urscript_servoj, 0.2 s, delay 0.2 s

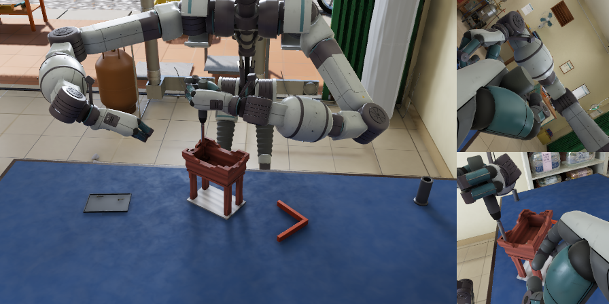R joints 104 66 -79 91 138 -84 -30, 607 -308 1025, -62 27 -74, 40 91 0, 3, tips 24 41 133, 27 75 135, 9 54 93. L joints 77 33 -58 117 131 -40 29, 472 -164 1138, -80 -59 3, -59 80 -1, 0, tips 48 -80 125, 30 -52 80, 8 -50 81. Torso joints 436. Base. Camera 1868 71 1803, -83 -7 -55, -8 100 0
servoj([1.8073, 1.1455, -1.3765, 1.5891, 2.4059, -1.4674, -0.5316]) # right
rq_move(249) # right
set_thumb([0.024, 0.041, 0.133]) # right
set_index([0.027, 0.075, 0.135]) # right
set_middle([0.009, 0.054, 0.093]) # right
servoj([1.3404, 0.5704, -1.0159, 2.0342, 2.2831, -0.7030, 0.5023]) # left
rq_move(255) # left
set_thumb([0.048, -0.080, 0.125]) # left
set_index([0.030, -0.052, 0.080]) # left
set_middle([0.008, -0.050, 0.081]) # left
set_torso([0.436])
set_base([0.000, 0.000, 0.0000])

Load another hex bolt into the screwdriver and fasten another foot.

rq_move(250) # right
set_middle([0.008, 0.054, 0.093]) # right
servoj([1.2266, 0.5496, -0.9059, 2.0044, 2.3991, -0.7488, 0.4139]) # left
set_thumb([0.044, -0.088, 0.120]) # left
set_index([0.032, -0.057, 0.070]) # left
set_middle([0.007, -0.053, 0.075]) # left
set_base([0.000, 0.000, 0.0003])
